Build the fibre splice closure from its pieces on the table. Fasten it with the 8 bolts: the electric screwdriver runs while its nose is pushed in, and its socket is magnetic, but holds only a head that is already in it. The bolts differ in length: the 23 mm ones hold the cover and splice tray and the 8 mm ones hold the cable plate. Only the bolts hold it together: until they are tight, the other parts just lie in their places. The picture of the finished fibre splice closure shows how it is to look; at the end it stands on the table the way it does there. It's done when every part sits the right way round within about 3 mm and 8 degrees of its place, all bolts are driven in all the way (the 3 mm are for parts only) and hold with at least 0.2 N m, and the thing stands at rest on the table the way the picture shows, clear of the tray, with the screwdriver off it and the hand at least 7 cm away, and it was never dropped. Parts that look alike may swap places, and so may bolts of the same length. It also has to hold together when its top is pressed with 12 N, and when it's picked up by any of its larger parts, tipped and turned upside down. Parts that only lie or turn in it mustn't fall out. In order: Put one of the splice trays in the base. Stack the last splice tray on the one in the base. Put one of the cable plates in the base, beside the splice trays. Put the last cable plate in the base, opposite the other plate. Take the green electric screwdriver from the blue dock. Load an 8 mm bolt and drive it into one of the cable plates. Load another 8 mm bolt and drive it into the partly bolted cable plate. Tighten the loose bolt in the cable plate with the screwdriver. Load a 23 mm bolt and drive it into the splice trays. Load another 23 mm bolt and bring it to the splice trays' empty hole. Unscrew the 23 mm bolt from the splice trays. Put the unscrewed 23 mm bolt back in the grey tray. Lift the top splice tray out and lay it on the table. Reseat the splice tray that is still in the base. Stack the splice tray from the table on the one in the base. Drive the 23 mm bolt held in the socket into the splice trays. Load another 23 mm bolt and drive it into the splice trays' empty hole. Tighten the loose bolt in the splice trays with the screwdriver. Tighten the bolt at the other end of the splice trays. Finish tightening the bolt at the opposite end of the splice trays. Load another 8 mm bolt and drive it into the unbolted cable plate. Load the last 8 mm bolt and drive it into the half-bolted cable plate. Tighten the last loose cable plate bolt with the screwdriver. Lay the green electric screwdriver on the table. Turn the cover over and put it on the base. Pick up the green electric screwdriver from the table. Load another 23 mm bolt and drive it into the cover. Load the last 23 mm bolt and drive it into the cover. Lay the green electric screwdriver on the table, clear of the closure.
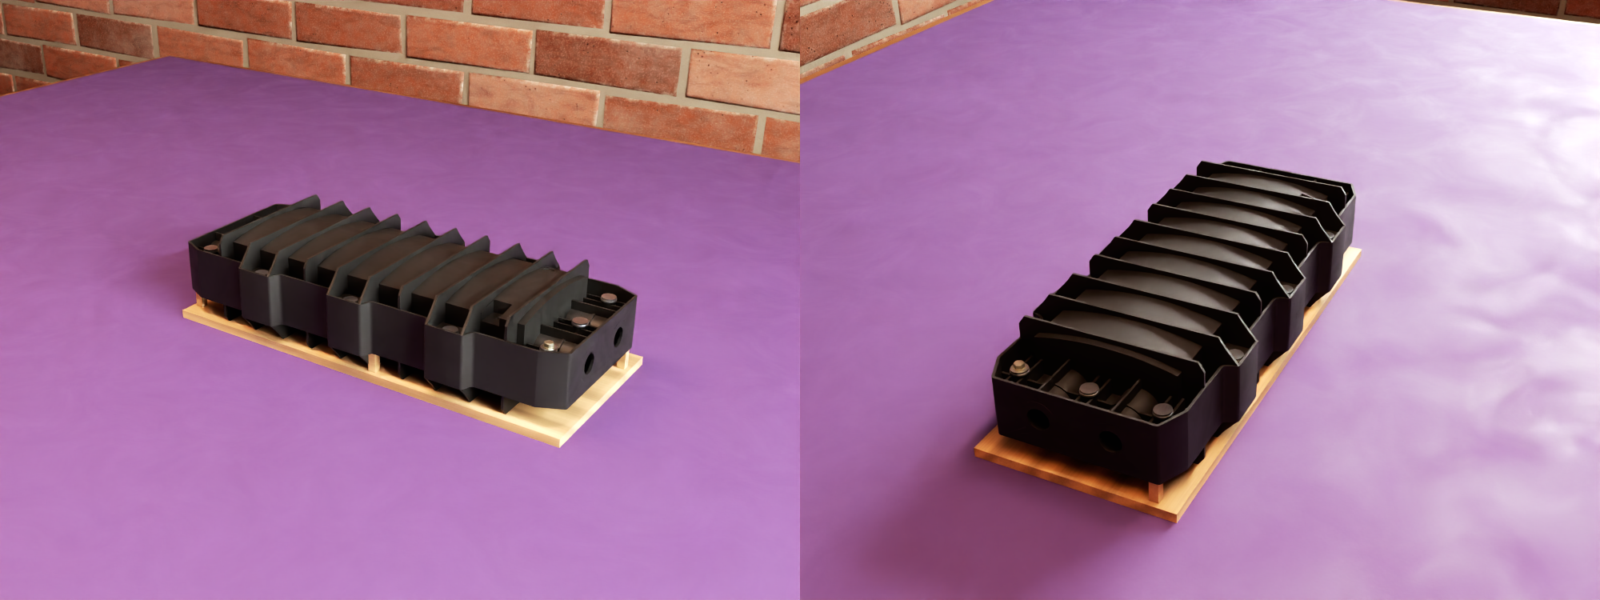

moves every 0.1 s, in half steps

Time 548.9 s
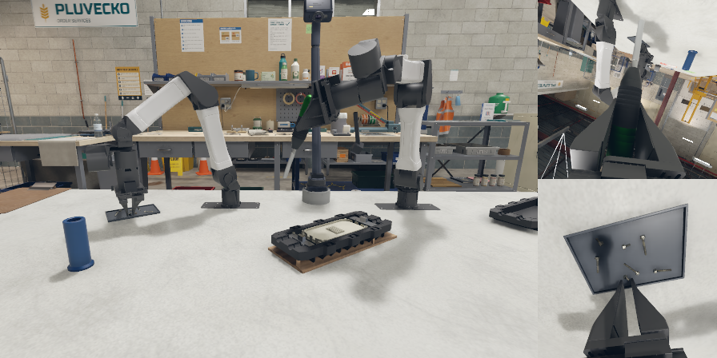C513 R392571460496600497580505560013 L520504431410527533471517406036

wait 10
R504522506
hold
hold
hold
hold
hold
hold
hold
hold
R502514504
R496494500498500504500
R492480498496502508500
R494478498496506508500
R494480500496508508500
hold
R496490502498508504500
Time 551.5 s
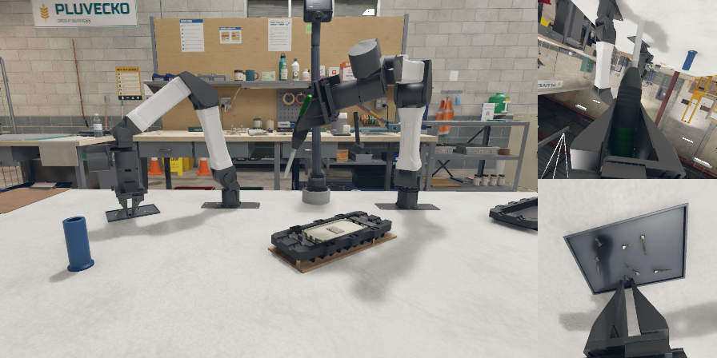C513 R392571460495600496581506559013 L520504431410527533471517406036

R500506502502504498500
R504516504504502496500
R504518502504502494500
R504520504
R504518504
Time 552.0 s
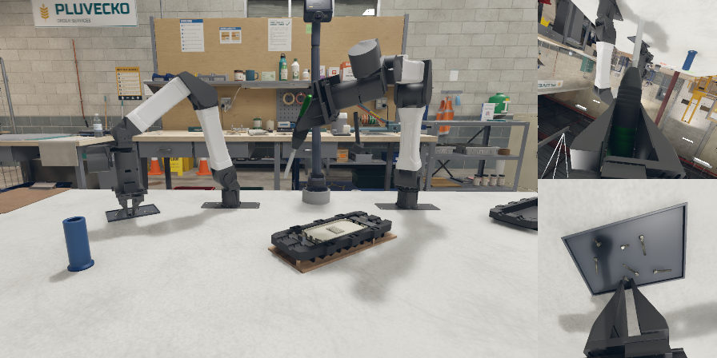C513 R392571460496600497581505558013 L520504431410527533471517406036

hold
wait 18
R504516504504502496496
hold
hold
R502514502502502496497
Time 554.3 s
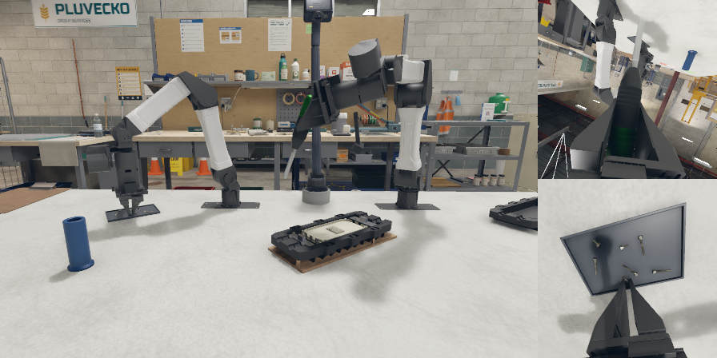C513 R392571460496600497581505558009 L520504431410527533471517406036

hold
R502514502502502496497
hold
hold
R502514502502502496505
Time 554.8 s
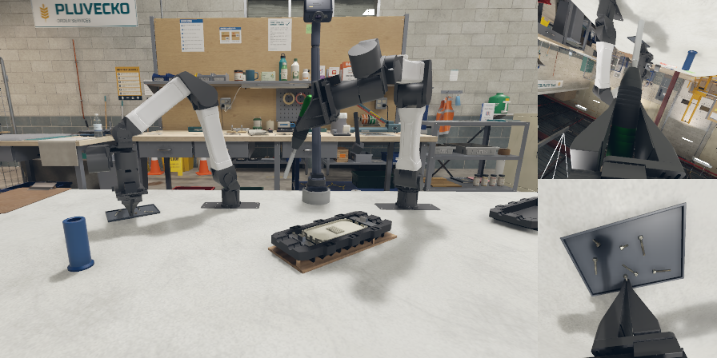C513 R392571461496600497581505558001 L520504431410527533471517406036

hold
hold
hold
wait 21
R502514502502502496514
R502514502502502496510
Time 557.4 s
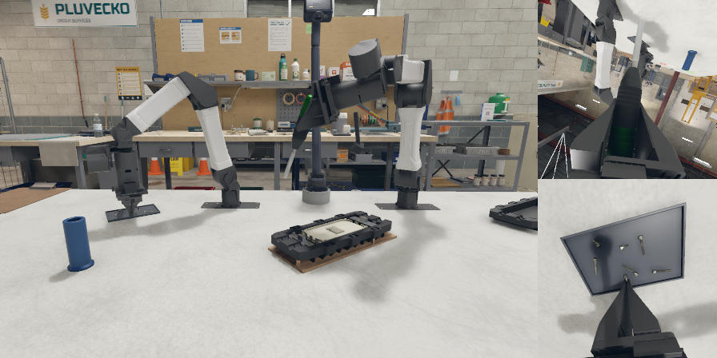C513 R392571461496600497581505558006 L520504431410527533471517406036

hold
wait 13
R504506500
R506486494498500498500
R508466492498498500503
R508454492496496498503
